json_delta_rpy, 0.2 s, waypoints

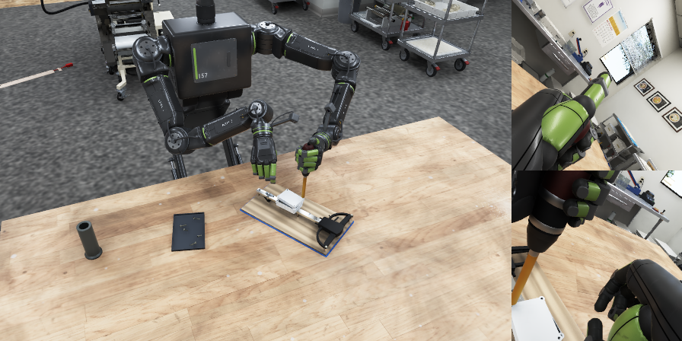R 550 31 117, 31 2 -95, 88 -39 28, 1, tips 18 35 107, 19 59 108, 6 43 74, -10 40 66, -21 39 59. L 594 55 249, -1 -99 12, -100 0 -10, 0, tips 68 -94 80, 22 -41 78, 5 -33 70, -11 -32 67, -29 -44 75. Base. Camera 1403 -379 907, -73 30 -62, 38 93 1

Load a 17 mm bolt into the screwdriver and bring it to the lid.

{"right": {"position": {"x": 0.1, "y": 0.0, "z": -0.1}, "thumb": {"thumb_x": -0.1, "thumb_y": 0.1, "thumb_z": 0.0}, "index": {"index_x": 0.1, "index_y": -0.7, "index_z": -0.2}, "middle": {"middle_x": -0.1, "middle_y": 0.1, "middle_z": 0.2}, "ring": {"ring_x": 0.0, "ring_y": 0.5, "ring_z": -0.6}, "little": {"little_x": -0.4, "little_y": 0.0, "little_z": -0.6}}, "left": {"position": {"x": -0.1, "y": 0.5, "z": -4.9}, "rotation": {"roll": -0.7, "pitch": 0.7, "yaw": 0.1}, "thumb": {"thumb_x": -3.4, "thumb_y": -1.8, "thumb_z": 0.7}, "index": {"index_x": 0.3, "index_y": 0.0, "index_z": -3.9}, "middle": {"middle_x": -0.1, "middle_y": -1.8, "middle_z": -4.1}, "ring": {"ring_x": -0.6, "ring_y": -1.4, "ring_z": -3.4}, "little": {"little_x": -0.1, "little_y": 0.2, "little_z": -1.7}}, "base": {"forward": 0.0, "left": -0.2, "turn_left": 0.0}}
